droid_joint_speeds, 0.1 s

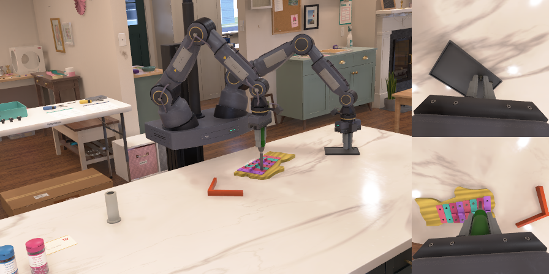R joints -34 51 -10 95 -13 45 17, 448 -1 896, -1 0 -100, 35 -93 0, 29. L joints 29 53 -9 76 -14 41 -35, 489 478 780, 1 0 -100, 20 98 0, 11. Torso joints 540. Base. Camera 1759 -1112 1434, -80 52 -28, 56 83 -7

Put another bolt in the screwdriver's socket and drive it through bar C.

[0.00, 0.00, 0.00, 0.00, 0.00, 0.00, 0.00, 1.00, -0.02, 0.06, 0.01, -0.09, 0.01, 0.04, 0.02, 0.90, 0.000, 0.000, 0.000, 0.00]
